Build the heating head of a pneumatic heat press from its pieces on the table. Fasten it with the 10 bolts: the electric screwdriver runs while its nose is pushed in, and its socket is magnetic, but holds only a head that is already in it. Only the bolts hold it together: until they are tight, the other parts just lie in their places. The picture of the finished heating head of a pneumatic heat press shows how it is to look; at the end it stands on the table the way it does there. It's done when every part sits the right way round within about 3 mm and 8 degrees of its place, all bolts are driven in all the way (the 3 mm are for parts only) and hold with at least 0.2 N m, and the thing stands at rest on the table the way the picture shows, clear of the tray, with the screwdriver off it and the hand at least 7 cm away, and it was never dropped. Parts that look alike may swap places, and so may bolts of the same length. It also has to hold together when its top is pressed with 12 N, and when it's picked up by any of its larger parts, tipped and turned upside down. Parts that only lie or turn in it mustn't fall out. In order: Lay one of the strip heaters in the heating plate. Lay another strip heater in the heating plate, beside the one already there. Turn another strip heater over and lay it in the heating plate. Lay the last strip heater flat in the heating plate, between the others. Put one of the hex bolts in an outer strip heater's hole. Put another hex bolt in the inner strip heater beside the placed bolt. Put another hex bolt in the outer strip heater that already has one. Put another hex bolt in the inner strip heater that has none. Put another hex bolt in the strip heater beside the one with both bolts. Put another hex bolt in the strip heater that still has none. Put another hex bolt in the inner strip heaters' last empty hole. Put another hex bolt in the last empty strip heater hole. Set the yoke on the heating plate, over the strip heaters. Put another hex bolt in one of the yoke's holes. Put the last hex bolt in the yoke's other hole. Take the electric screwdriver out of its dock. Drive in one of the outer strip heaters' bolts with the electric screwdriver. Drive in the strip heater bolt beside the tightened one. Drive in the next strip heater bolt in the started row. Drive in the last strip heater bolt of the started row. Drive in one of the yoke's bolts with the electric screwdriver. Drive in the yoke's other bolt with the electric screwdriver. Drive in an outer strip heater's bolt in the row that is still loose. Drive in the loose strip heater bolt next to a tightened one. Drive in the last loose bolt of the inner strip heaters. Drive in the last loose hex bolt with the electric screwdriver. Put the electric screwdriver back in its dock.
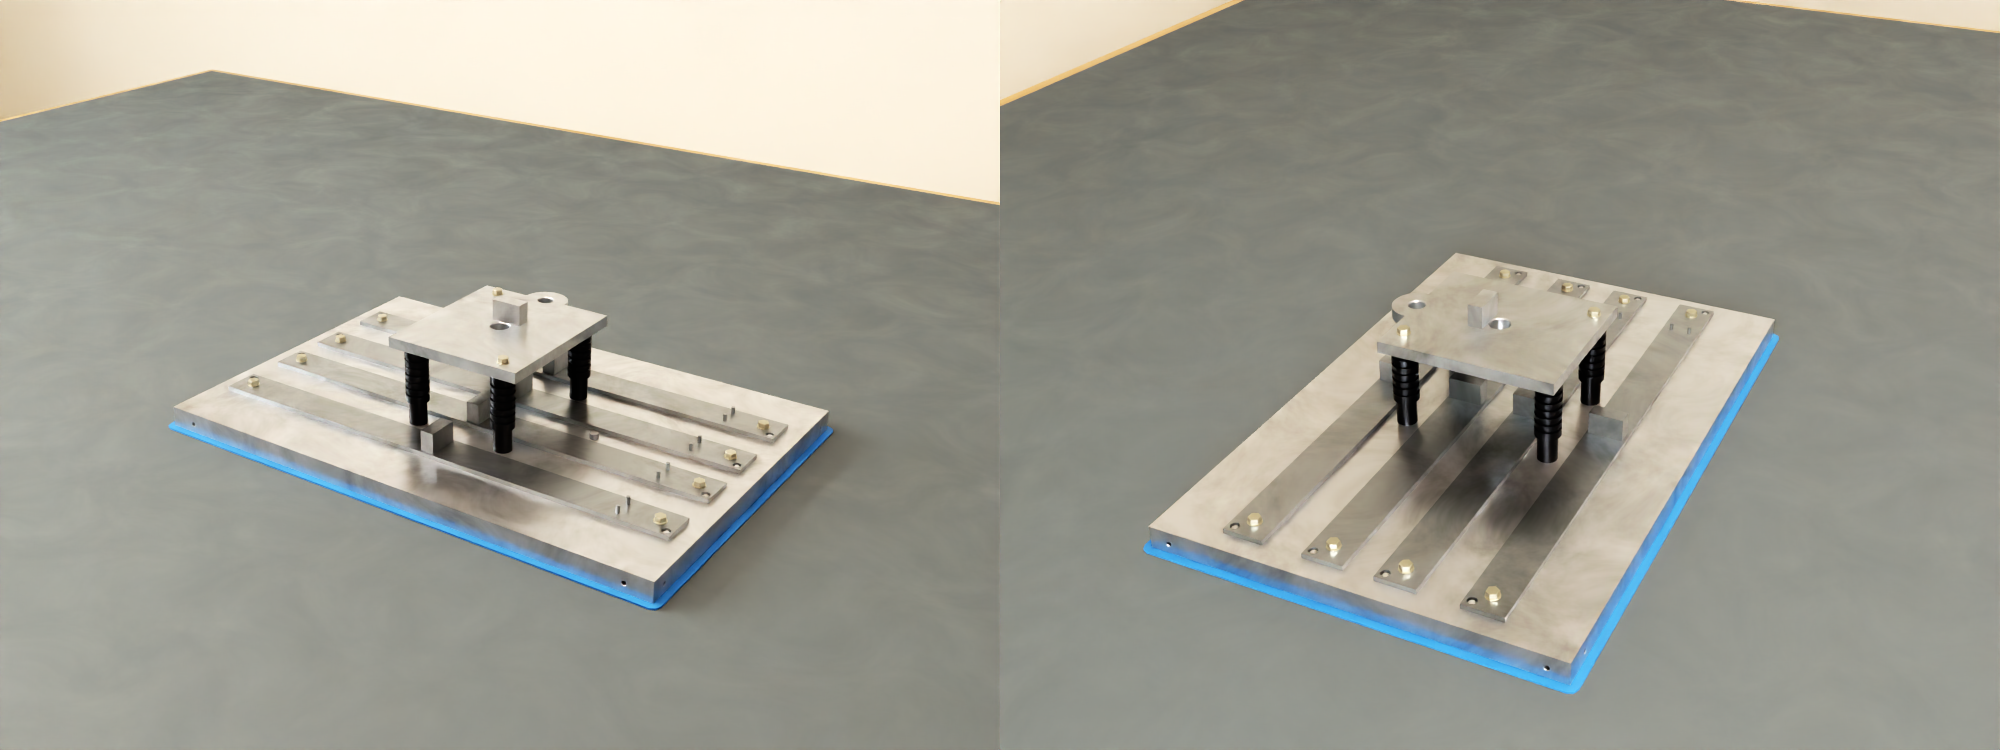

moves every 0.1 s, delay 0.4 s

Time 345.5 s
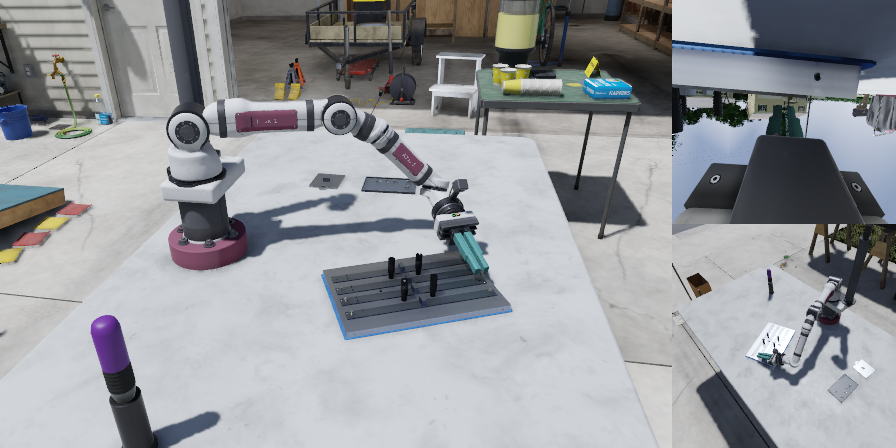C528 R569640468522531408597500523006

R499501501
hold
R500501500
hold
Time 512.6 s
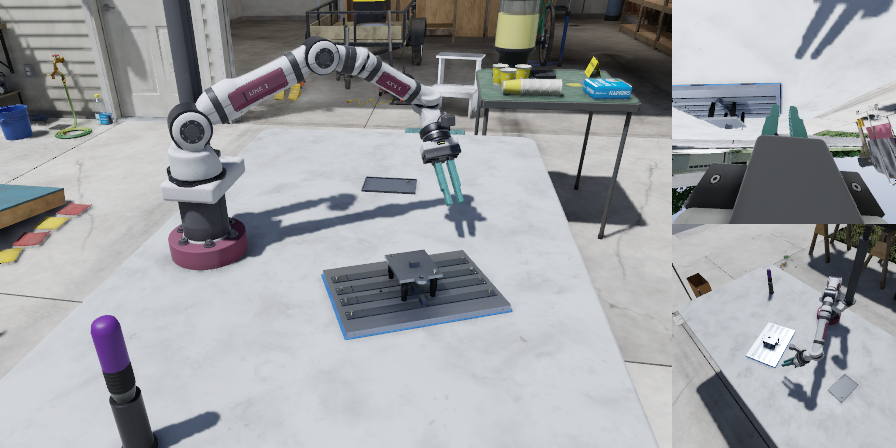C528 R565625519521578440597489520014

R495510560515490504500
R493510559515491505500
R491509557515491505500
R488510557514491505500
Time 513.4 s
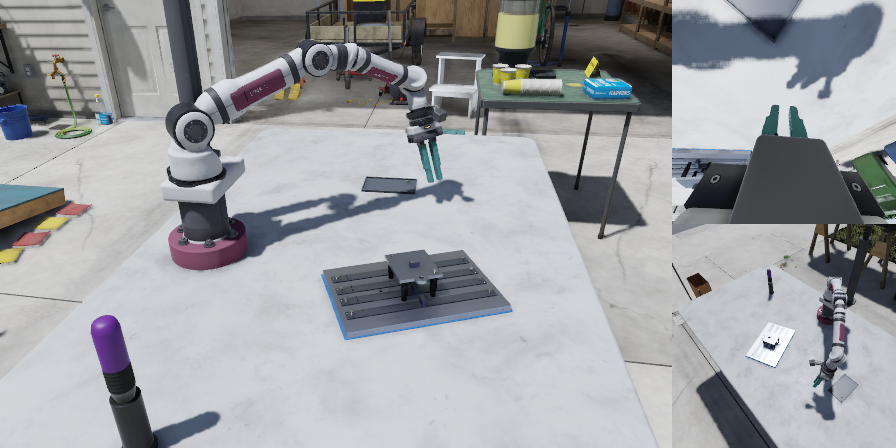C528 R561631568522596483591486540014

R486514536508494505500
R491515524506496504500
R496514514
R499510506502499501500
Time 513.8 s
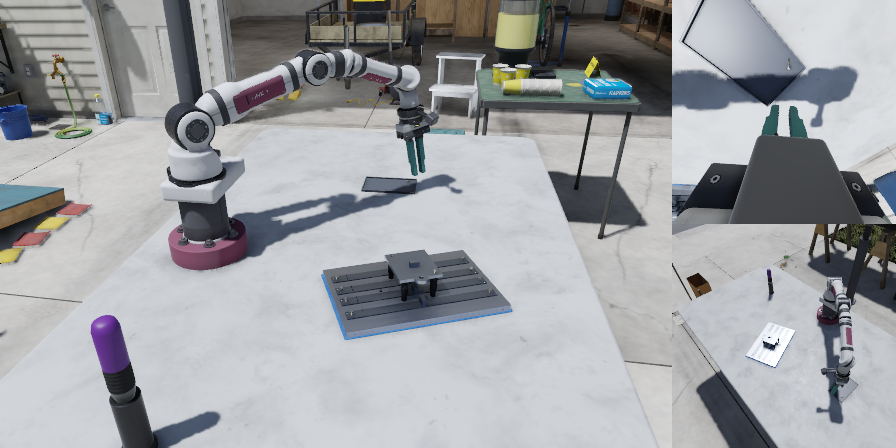C528 R554635590514599502586487549014

R500506502
R501503500
hold
hold
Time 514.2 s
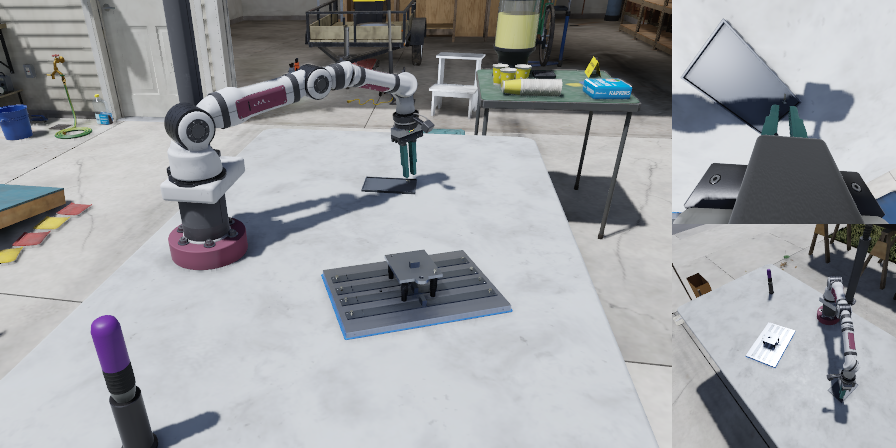C528 R550640599509599508585488552014

hold
R500500500
hold
hold
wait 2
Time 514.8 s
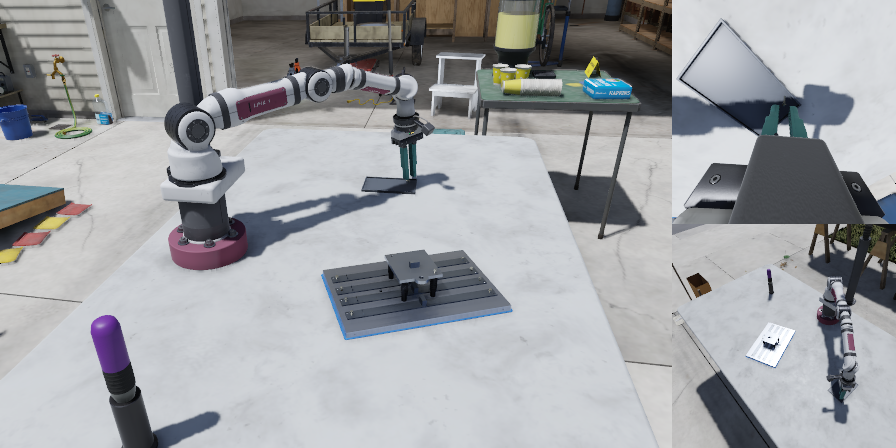C528 R550641599509599509584488552014

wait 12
R500502500500500500503
R500505501
R499507501500501501500
R500506501500501501495
R500505500
R501504500
R501503501
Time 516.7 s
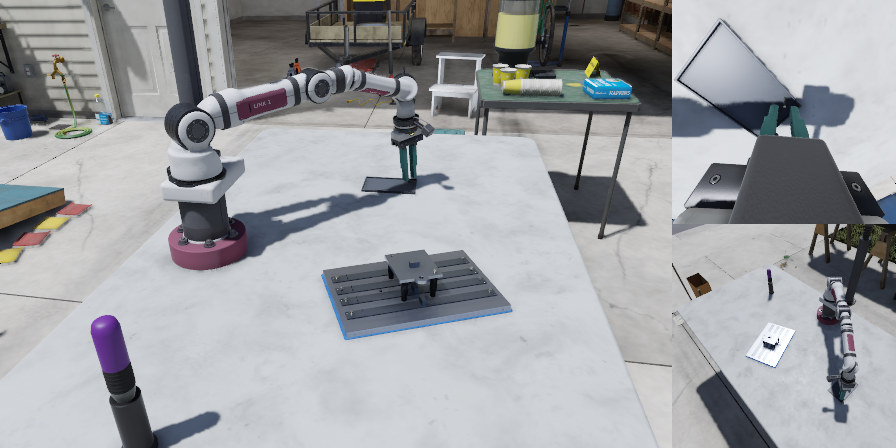C528 R550642599509599509584488552017

R500503501
hold
R500501500
R500501500
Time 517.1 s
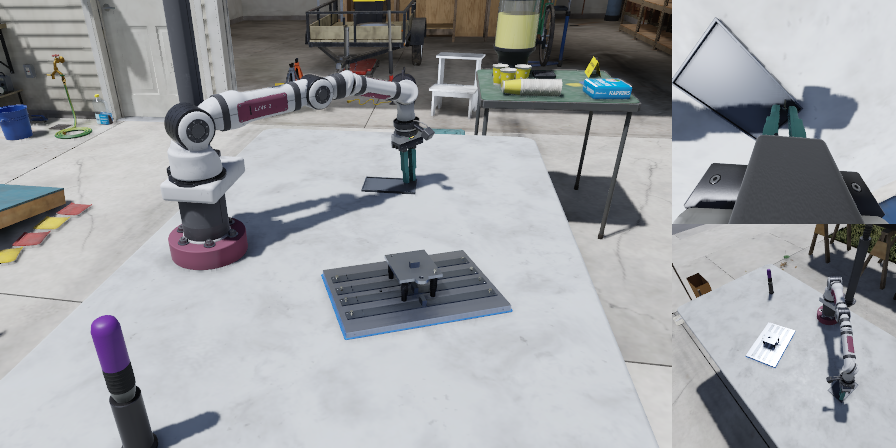C528 R550645599508599509585488551012

R500501500500500500488
hold
hold
hold
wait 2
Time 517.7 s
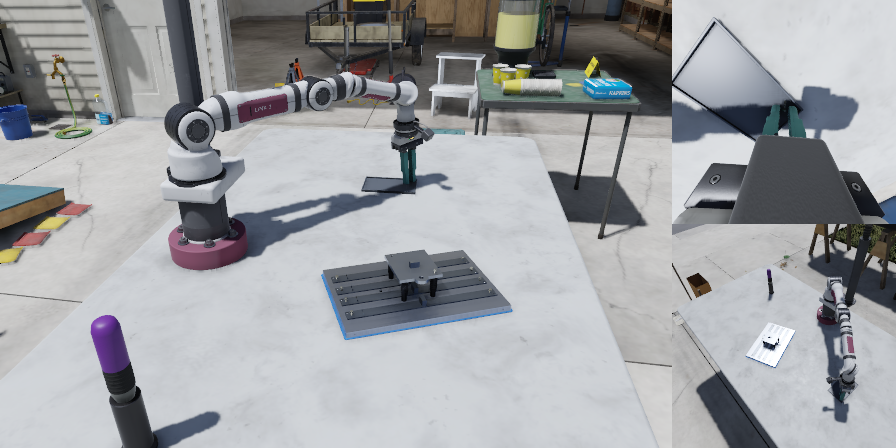C528 R550645599508599509585488551012

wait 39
R500498499
R501494497499500499500
R502488490497501498500
R503484480495503497500
R506483468493505495500
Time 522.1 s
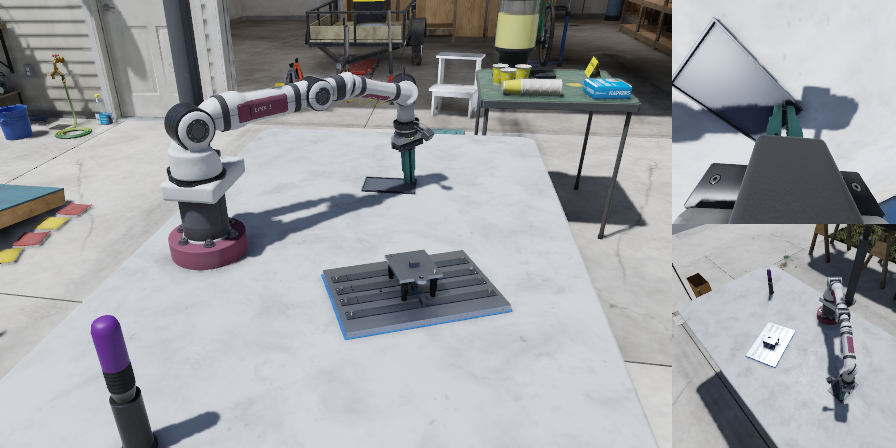C528 R550645599508599509585488551006

R509484457490506494500
R509485449488507493500
R508486444486509493500
R506487441485509493500
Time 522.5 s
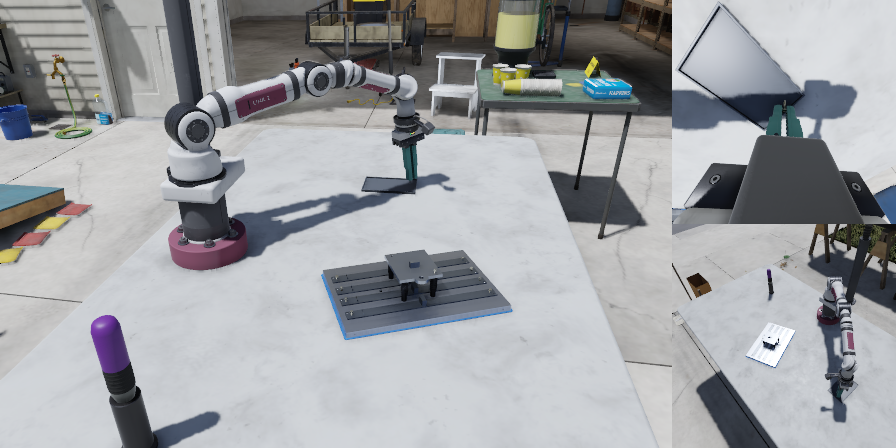C528 R551641595511599506586487550006

R503488440484509493500
R501488440483509493500
R500488440483510494500
R498488440482510495500
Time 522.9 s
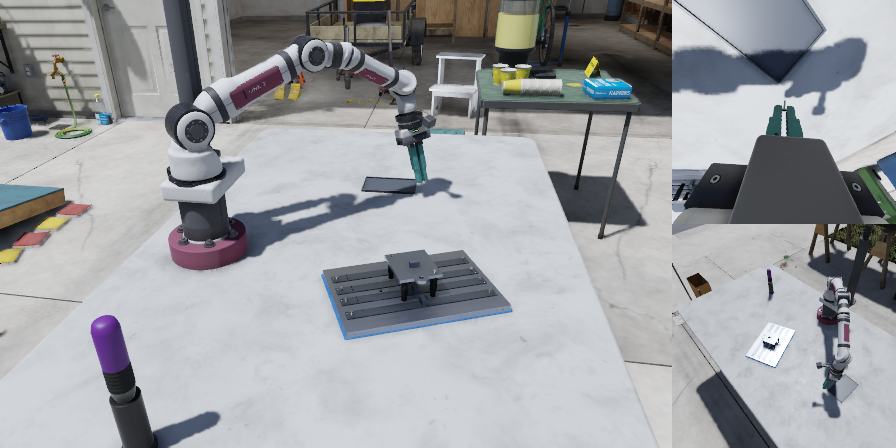C528 R556635573522597487590485542006

R494488440482510496500
R491489440481510496500
R489490441481511497500
R486491442480511498500
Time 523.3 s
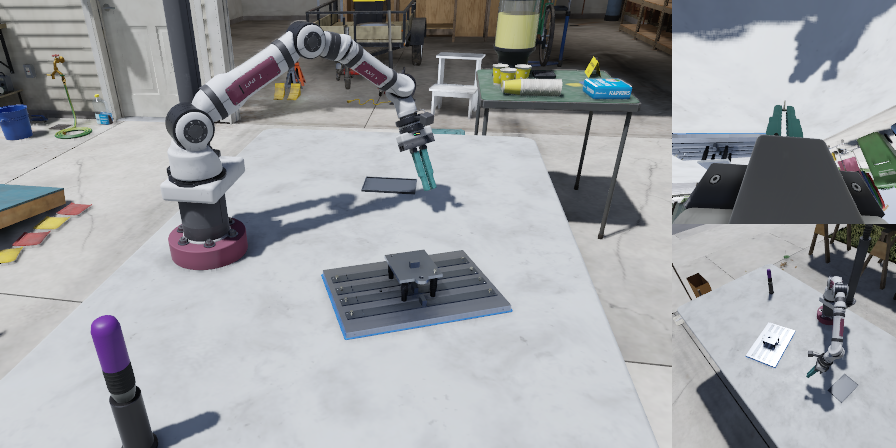C528 R557630548528589464593485534006

R483492443480511499500
R480493444480512499500
R477494444480512500500
R473495447479512502500
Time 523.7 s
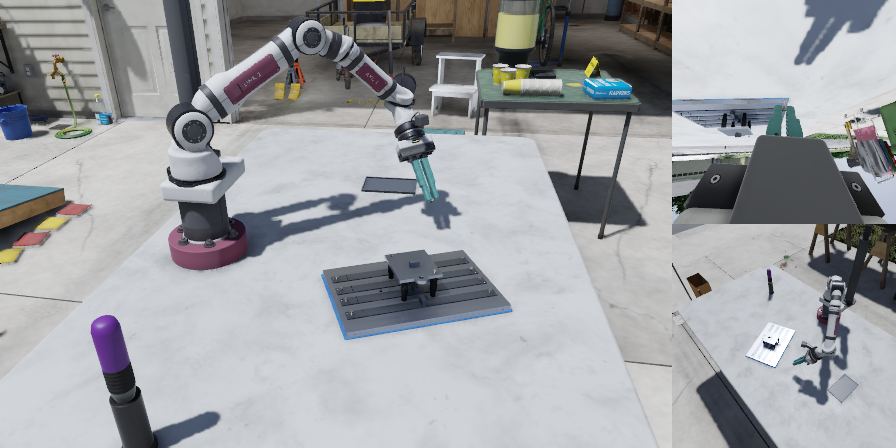C528 R554627523525575439596487524006

R471496450479513503500
R468497452479513504500
R467498455480513504500
R470501463483511504500
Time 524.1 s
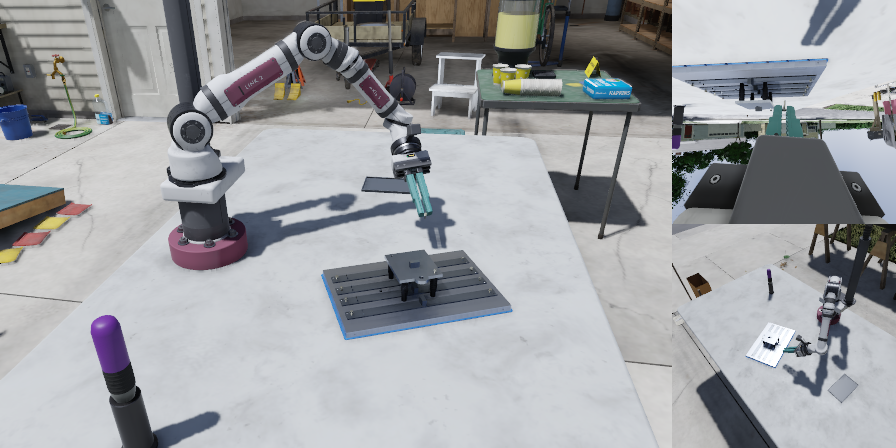C528 R546625499514556418599491511006

R475504473487509504500
R483506484491506503500
R491507491495503501500
R496507496
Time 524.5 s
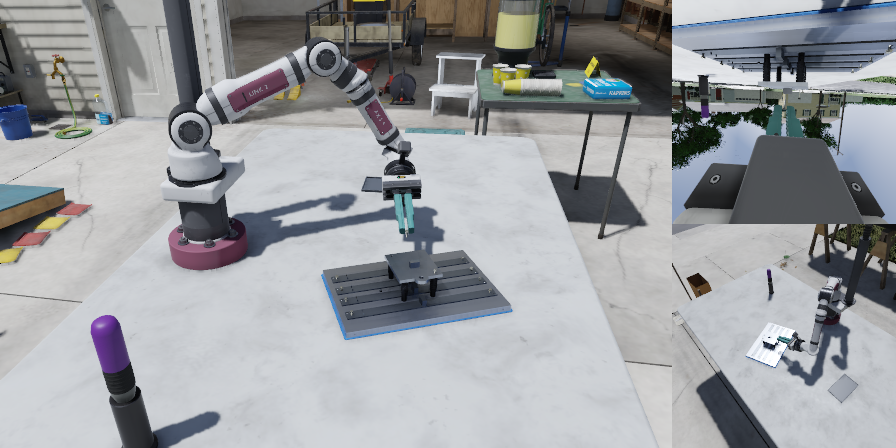C528 R533624479496531405600497495006

R498505499
R499503500
R500501500
hold
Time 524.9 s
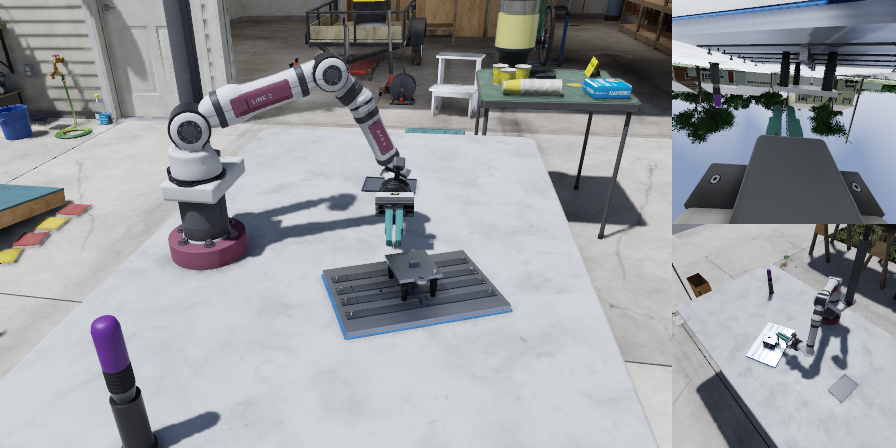C528 R527627472489520403599499489006

hold
hold
hold
hold
hold
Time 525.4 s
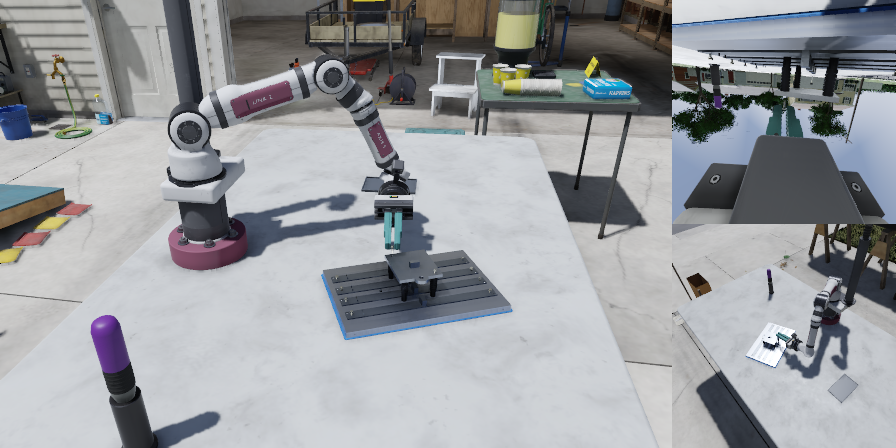C528 R527628472489520403599499489006

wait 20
R500501500
R500502500
R500503500
R499503501
R499503501
hold
R500502500
hold
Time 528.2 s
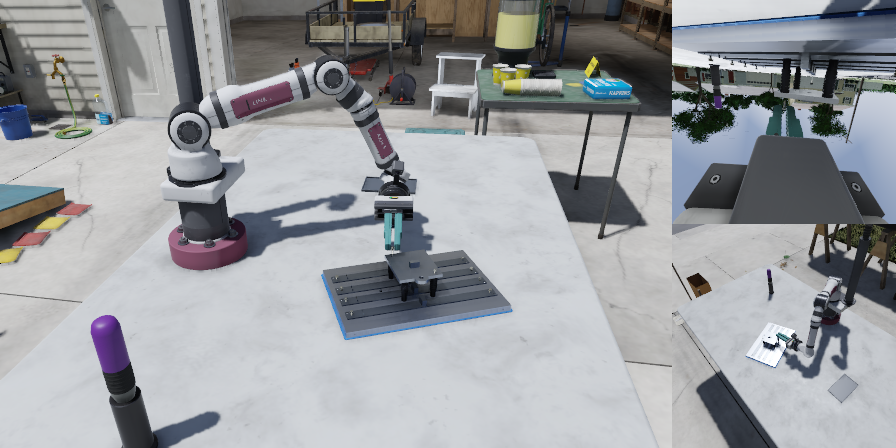C528 R527629472489520403599499489006

hold
hold
R499500501
R499500500
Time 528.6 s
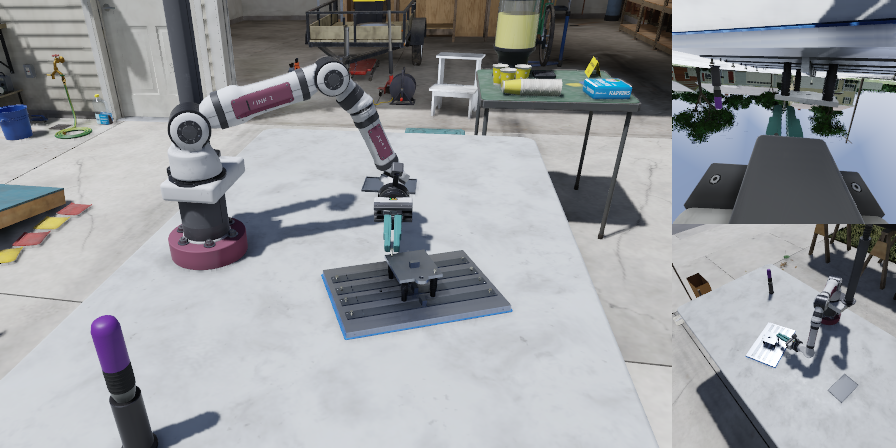C528 R527630472489520403599499489006

hold
R500501499
hold
hold
R501501500500501500500
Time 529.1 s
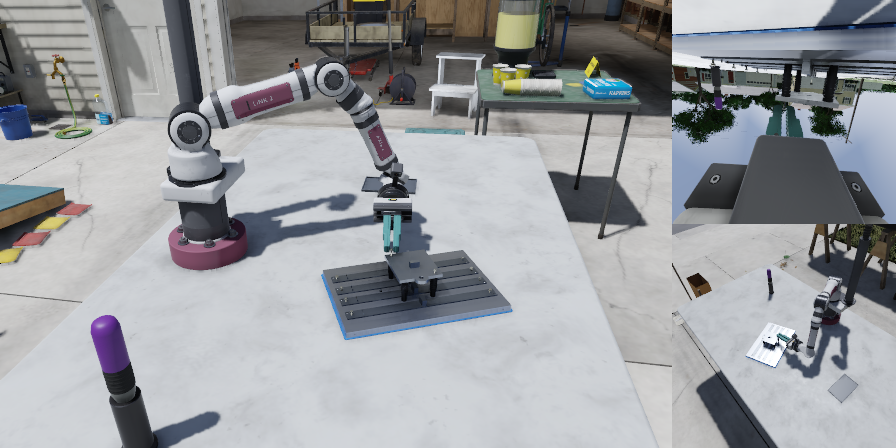C528 R527630473489520403599499489006

hold
R501502500
R500501499
hold
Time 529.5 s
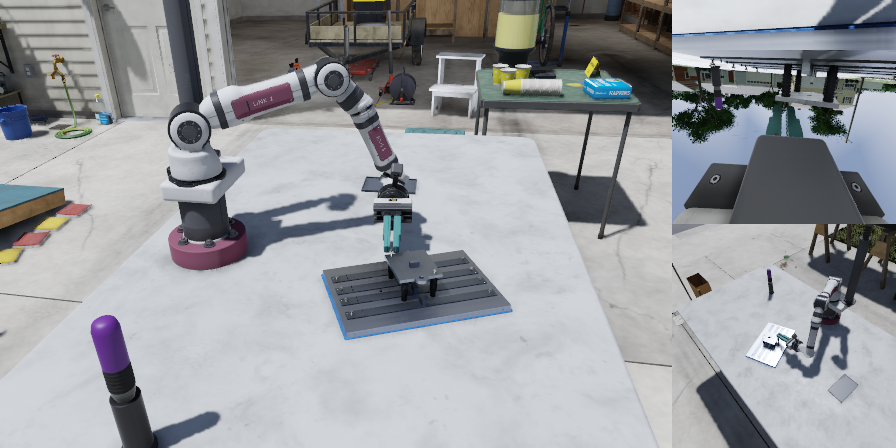C528 R527630472489520403599499489006

R499500500
hold
R500501500
hold
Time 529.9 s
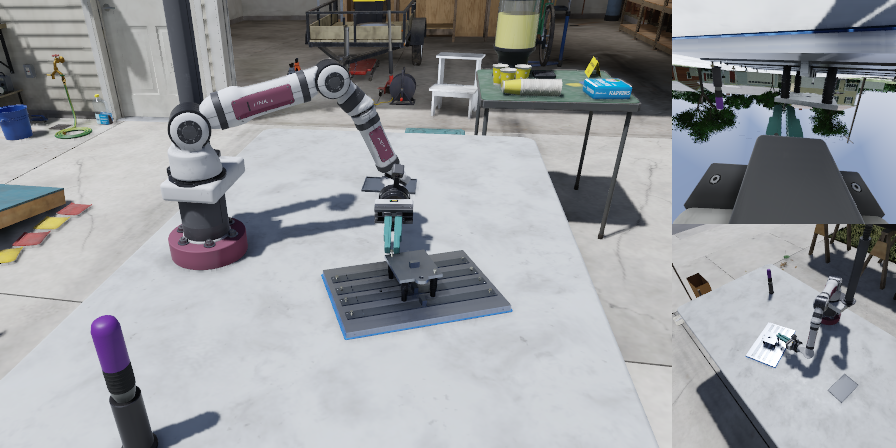C528 R527631472488520403599499488006

R500501500
hold
hold
hold
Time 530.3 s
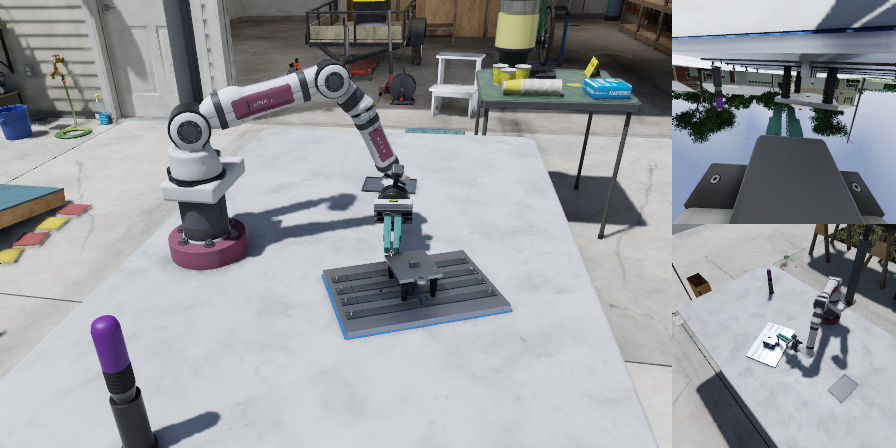C528 R527631472488520403599499488006

hold
hold
hold
hold
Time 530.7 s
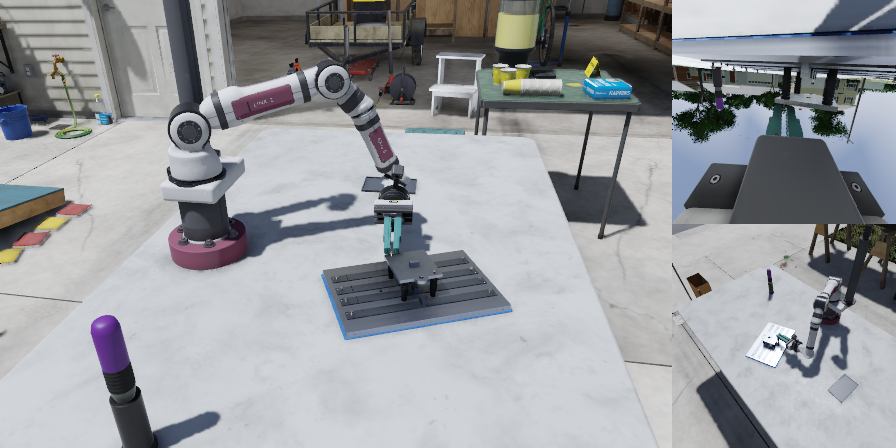C528 R527631472488520403599499488006

hold
R500501500
R501502500
R501502500500500500514
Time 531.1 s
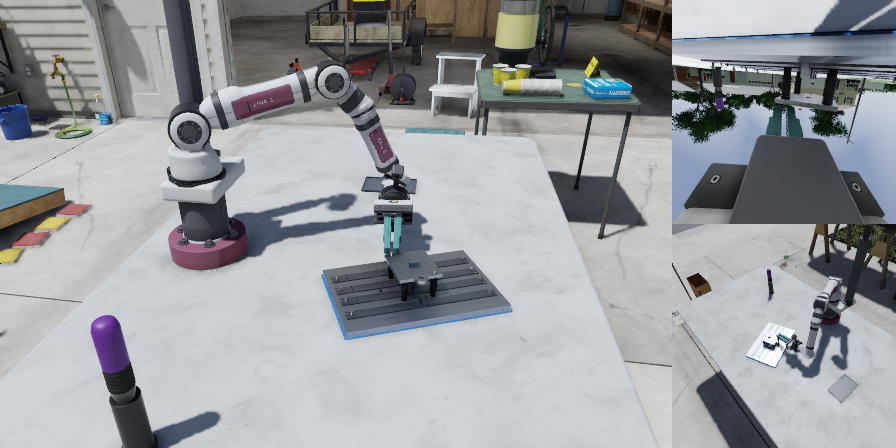C528 R527631472488520403599499488006

R500501500500499500508
hold
R500500500500500500500
hold
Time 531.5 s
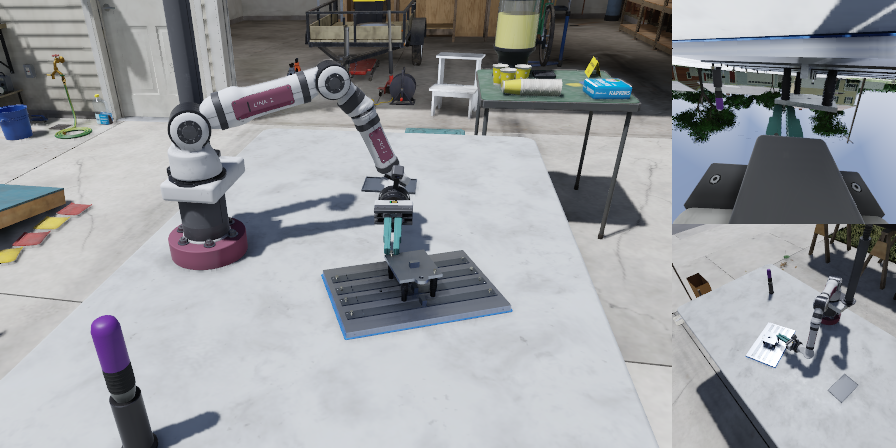C528 R527631472488520403599499488006

hold
hold
hold
hold
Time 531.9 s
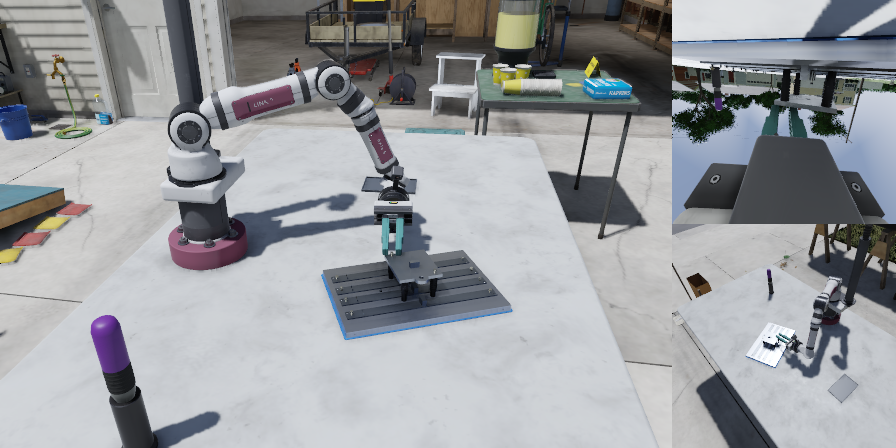C528 R527632472489520403599499488014

hold
hold
hold
hold
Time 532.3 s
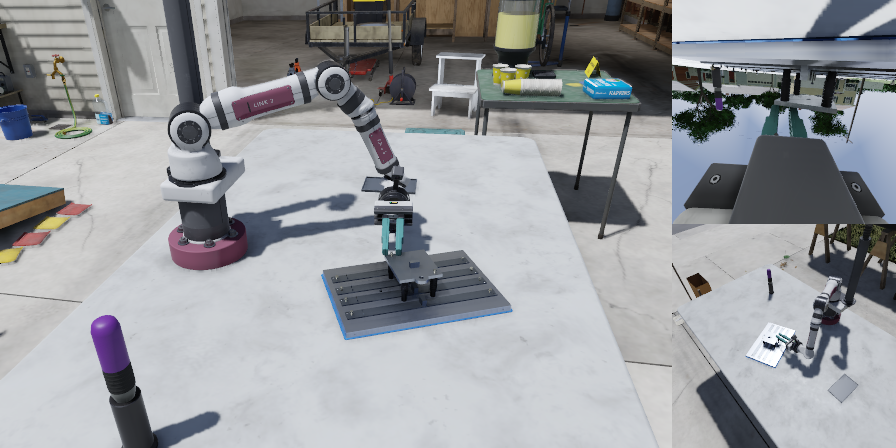C528 R527632472488520403599499488014

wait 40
R500499500
R500496499
R500491497501501499505
R498487491502503495500
R495484482504506491517
R492482472506510487500
R490481464507513483513
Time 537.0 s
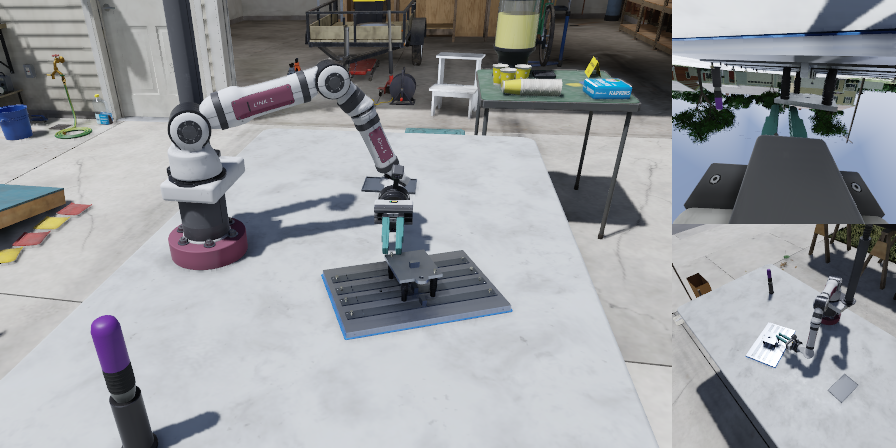C528 R527631472488520403599499488014

R487482458508515480500
R485482455508517478512
R484482454507519477500
R482482454506519477507
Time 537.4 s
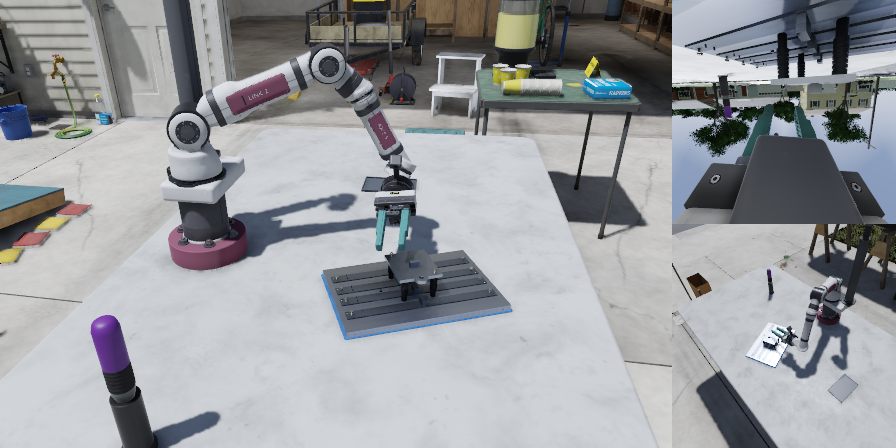C528 R525623463482529406596486477038

R480483455505519478500
R477484457504520478500
R474484459504521478500
R472484460503521478500
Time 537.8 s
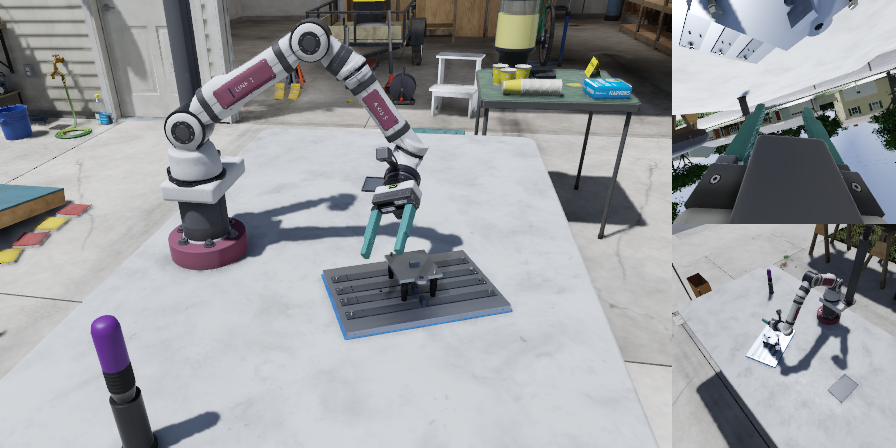C528 R520616446473545415582464455055

R471484461503522479500
R470484462502522479504
R467484463502522480500
R464485464501523480500
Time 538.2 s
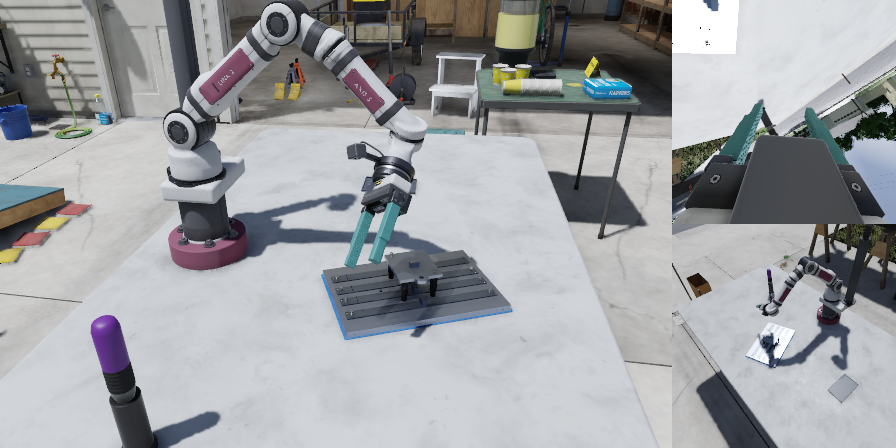C528 R510607424467563430545446429062

R462486465501524481497
R461486467501524481500
R460485470500524481500
R459484472500524481500
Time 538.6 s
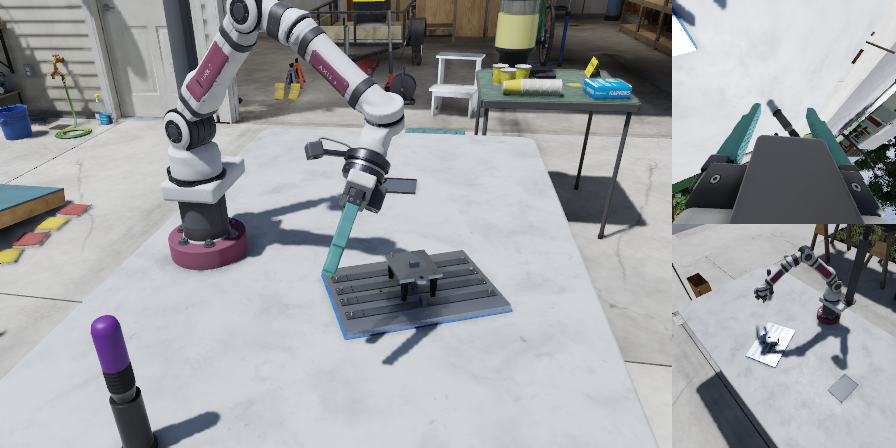C528 R496600408468576444503442419066

R459484474500524482500
R458486475500525483500
R456488476499525483500
R455491477499525483500
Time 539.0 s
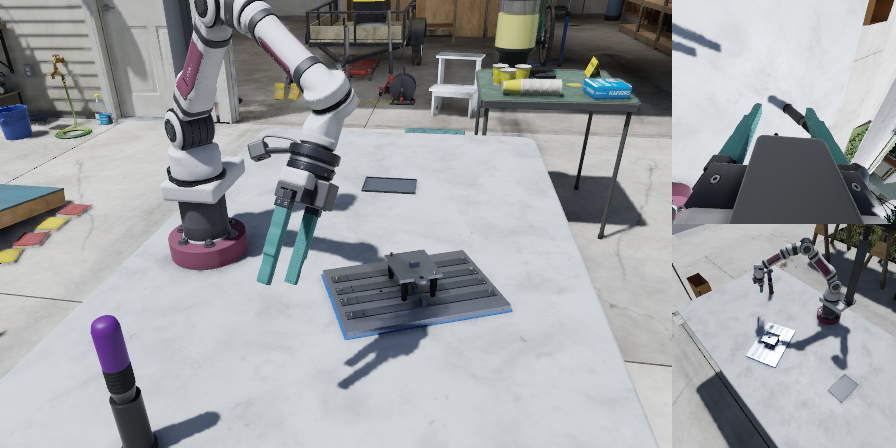C528 R479593393473586456459449425063

R455492478500525483500
R455492479500525483500
R454493482499525484500
R456497486499523485500
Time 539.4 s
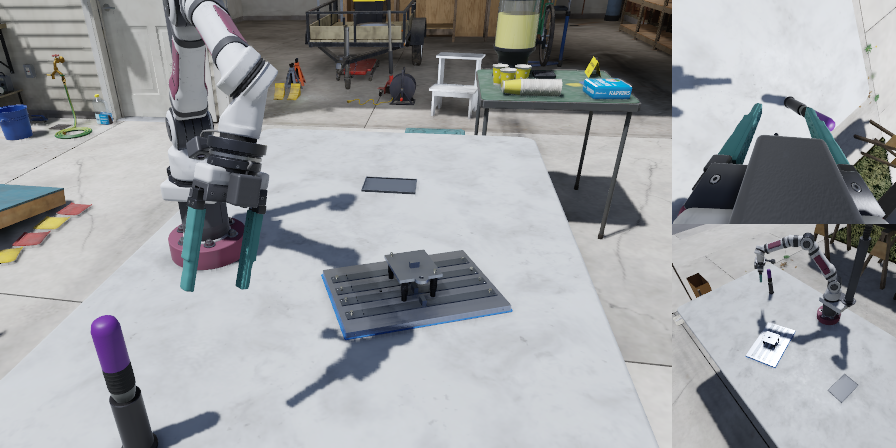C528 R462588383482591464427463443063

R462503490499519488500
R470508493500515491500
R481511496500509495500
R491512498500505497500
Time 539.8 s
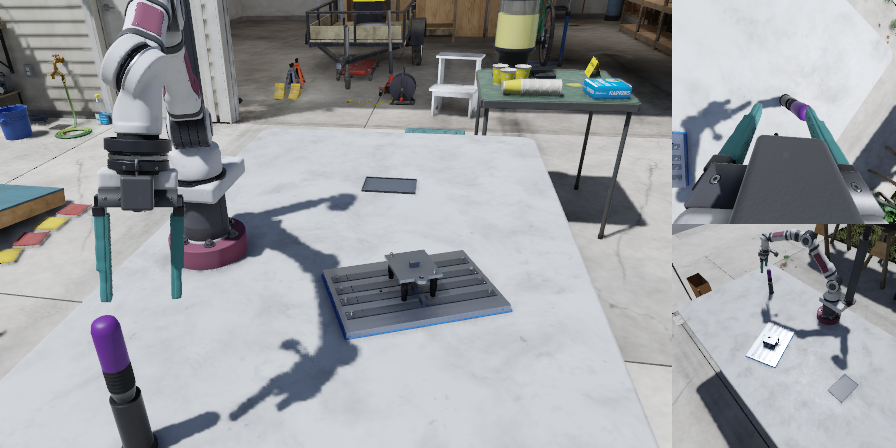C528 R442585375493595469405485474063

R497510499
R499506500
R500503500
hold
